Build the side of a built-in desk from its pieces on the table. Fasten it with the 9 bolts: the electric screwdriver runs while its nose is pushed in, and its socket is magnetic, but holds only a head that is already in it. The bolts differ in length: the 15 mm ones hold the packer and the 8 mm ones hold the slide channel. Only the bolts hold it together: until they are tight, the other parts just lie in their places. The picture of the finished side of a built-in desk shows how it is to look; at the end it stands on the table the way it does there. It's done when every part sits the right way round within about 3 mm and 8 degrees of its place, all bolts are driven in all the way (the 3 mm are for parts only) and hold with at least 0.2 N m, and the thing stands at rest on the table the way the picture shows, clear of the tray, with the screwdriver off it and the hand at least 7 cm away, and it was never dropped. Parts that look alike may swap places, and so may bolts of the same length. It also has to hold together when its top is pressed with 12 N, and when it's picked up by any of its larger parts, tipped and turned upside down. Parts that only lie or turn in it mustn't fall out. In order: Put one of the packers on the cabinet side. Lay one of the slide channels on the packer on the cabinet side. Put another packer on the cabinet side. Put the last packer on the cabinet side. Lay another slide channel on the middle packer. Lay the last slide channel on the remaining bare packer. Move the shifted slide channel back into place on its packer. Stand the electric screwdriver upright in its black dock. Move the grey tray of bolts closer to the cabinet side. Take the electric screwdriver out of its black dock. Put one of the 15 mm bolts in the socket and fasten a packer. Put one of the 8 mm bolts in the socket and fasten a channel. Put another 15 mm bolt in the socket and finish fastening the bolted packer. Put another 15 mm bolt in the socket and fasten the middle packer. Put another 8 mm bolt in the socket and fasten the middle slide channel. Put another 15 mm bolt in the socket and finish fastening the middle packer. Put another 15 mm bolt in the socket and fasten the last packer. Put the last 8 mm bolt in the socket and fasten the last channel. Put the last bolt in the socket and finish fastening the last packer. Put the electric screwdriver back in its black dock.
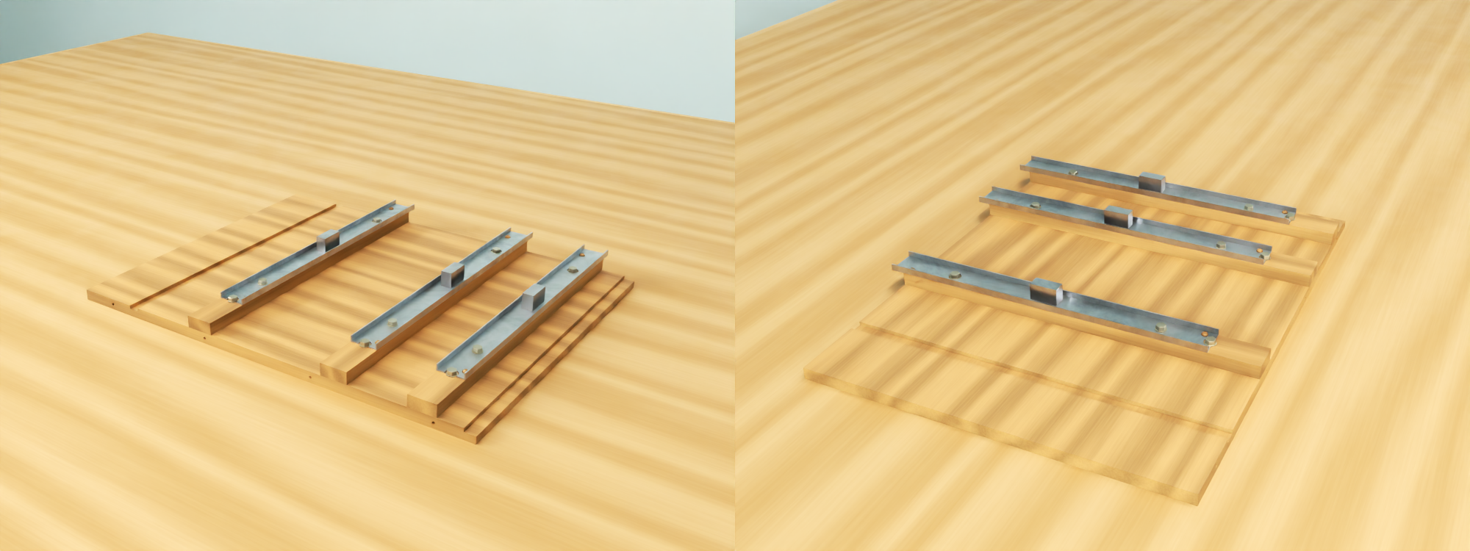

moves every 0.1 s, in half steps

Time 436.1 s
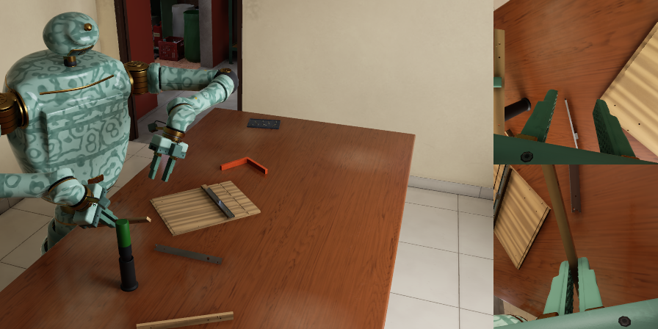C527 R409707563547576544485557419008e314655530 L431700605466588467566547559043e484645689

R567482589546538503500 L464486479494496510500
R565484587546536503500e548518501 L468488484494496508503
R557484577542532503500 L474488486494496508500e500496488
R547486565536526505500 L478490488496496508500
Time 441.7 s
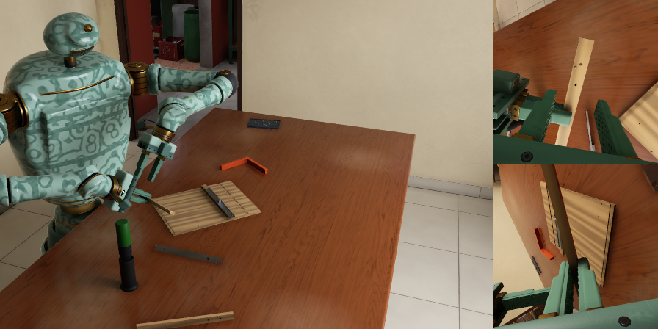C527 R427703587561556556461583460008e330661531 L422696599461583461559555559046e484645684

L488522488
L486528486
L486526486
L488522488
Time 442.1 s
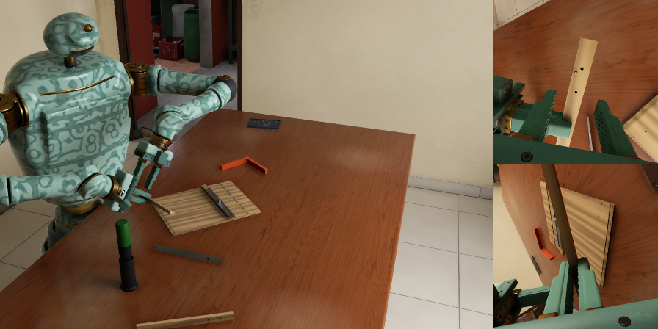C527 R427703587561556556461583460008e330661531 L420702596461583461559555559046e483649679

L490518490
L492514492
L494510496
L496506498
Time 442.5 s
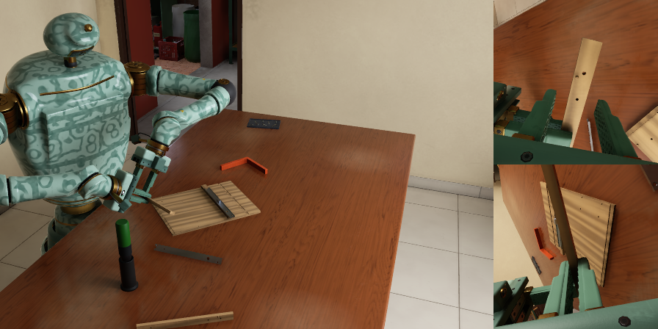C527 R427703587561556556461583460008e330661531 L418705594461583461559555559046e483651677

hold
L498500500
hold
L500500500
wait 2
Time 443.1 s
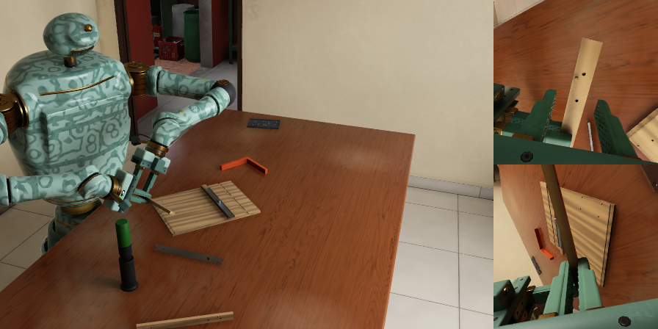C527 R427703587561556556461583460008e330661531 L418706594461583461559555559046e483651676

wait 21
L498498502500500502460
L498498502500500502460
L500500500500500500462
L500500500
